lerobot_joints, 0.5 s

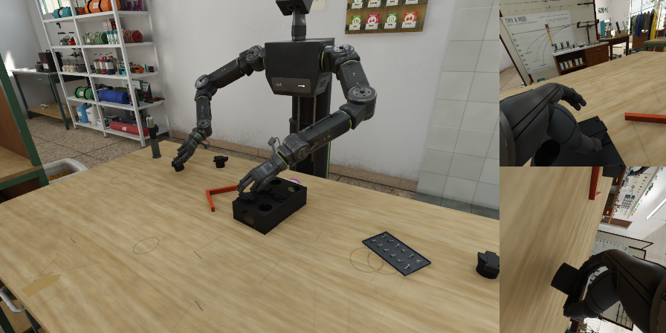R joints 38 62 -76 100 -26 -37 36, 553 -336 64, 64 -54 -54, 66 75 2, 57, tips 13 4 105, 20 73 106, 5 74 105, -8 36 47, -18 35 43. L joints 64 36 -84 65 91 -17 19, 673 135 116, 9 -55 -83, -98 9 -17, 57, tips 12 -4 104, 20 -74 105, 6 -75 105, -9 -34 55, -17 -33 50. Torso joints 750. Base. Camera 1345 639 577, -73 -54 -42, -57 82 -5
{"right_j1.pos": 37.6, "right_j2.pos": 62.1, "right_j3.pos": -76.5, "right_j4.pos": 99.6, "right_j5.pos": -26.0, "right_j6.pos": -36.9, "right_j7.pos": 36.2, "right_grip.pos": 71, "right_thumb_x.pos": 12.9, "right_thumb_y.pos": 4.3, "right_thumb_z.pos": 104.5, "right_index_x.pos": 19.6, "right_index_y.pos": 73.1, "right_index_z.pos": 105.6, "right_middle_x.pos": 5.3, "right_middle_y.pos": 74.4, "right_middle_z.pos": 105.3, "right_ring_x.pos": -8.5, "right_ring_y.pos": 35.8, "right_ring_z.pos": 47.0, "right_little_x.pos": -18.1, "right_little_y.pos": 34.6, "right_little_z.pos": 42.9, "left_j1.pos": 63.5, "left_j2.pos": 36.0, "left_j3.pos": -83.6, "left_j4.pos": 65.2, "left_j5.pos": 91.5, "left_j6.pos": -17.5, "left_j7.pos": 19.5, "left_grip.pos": 71, "left_thumb_x.pos": 12.3, "left_thumb_y.pos": -4.1, "left_thumb_z.pos": 104.2, "left_index_x.pos": 19.7, "left_index_y.pos": -73.7, "left_index_z.pos": 105.1, "left_middle_x.pos": 5.6, "left_middle_y.pos": -74.7, "left_middle_z.pos": 105.4, "left_ring_x.pos": -8.6, "left_ring_y.pos": -33.9, "left_ring_z.pos": 55.3, "left_little_x.pos": -17.5, "left_little_y.pos": -33.3, "left_little_z.pos": 50.1, "t1.pos": 749.9, "forward.pos": 0.0, "left.pos": 0.0, "turn_left.pos": 0.0}

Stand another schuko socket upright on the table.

{"right_j1.pos": 32.0, "right_j2.pos": 60.5, "right_j3.pos": -75.8, "right_j4.pos": 94.2, "right_j5.pos": -53.0, "right_j6.pos": -34.8, "right_j7.pos": 49.0, "right_grip.pos": 52, "right_thumb_x.pos": 13.5, "right_thumb_y.pos": 27.1, "right_thumb_z.pos": 102.5, "right_index_x.pos": 18.7, "right_index_y.pos": 62.2, "right_index_z.pos": 104.6, "right_middle_x.pos": 5.5, "right_middle_y.pos": 63.3, "right_middle_z.pos": 104.1, "right_ring_x.pos": -8.6, "right_ring_y.pos": 35.1, "right_ring_z.pos": 47.4, "right_little_x.pos": -17.5, "right_little_y.pos": 33.8, "right_little_z.pos": 43.5, "left_j1.pos": 63.8, "left_j2.pos": 36.2, "left_j3.pos": -83.7, "left_j4.pos": 65.5, "left_j5.pos": 91.1, "left_j6.pos": -17.5, "left_j7.pos": 20.1, "left_grip.pos": 71, "left_thumb_x.pos": 12.2, "left_thumb_y.pos": -3.6, "left_thumb_z.pos": 104.3, "left_index_x.pos": 19.7, "left_index_y.pos": -73.9, "left_index_z.pos": 105.1, "left_middle_x.pos": 5.5, "left_middle_y.pos": -75.1, "left_middle_z.pos": 105.5, "left_ring_x.pos": -8.6, "left_ring_y.pos": -33.9, "left_ring_z.pos": 55.3, "left_little_x.pos": -17.3, "left_little_y.pos": -33.3, "left_little_z.pos": 50.3, "t1.pos": 748.0, "forward.pos": 0.0, "left.pos": 0.0, "turn_left.pos": 0.0}
